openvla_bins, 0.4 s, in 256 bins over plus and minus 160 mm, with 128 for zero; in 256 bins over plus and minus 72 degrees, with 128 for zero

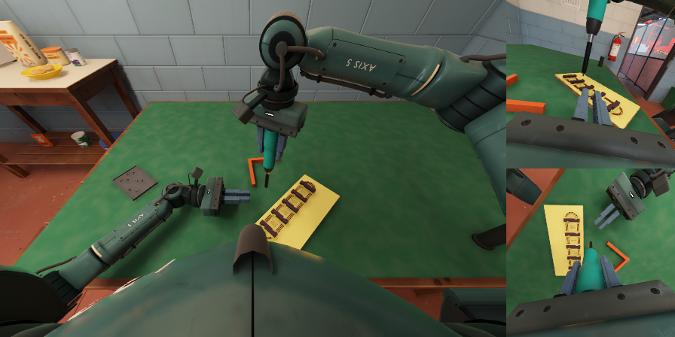R 41 -42 396, -1 67 74, -86 -38 33, 35. L -21 84 504, 100 3 2, 0 74 -67, 10. Base. Head 0 48. Camera 504, 0 -67 -74

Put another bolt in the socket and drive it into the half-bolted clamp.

189 117 158 128 128 128 2 166 146 119 132 117 149 23 128 128 128 128 128
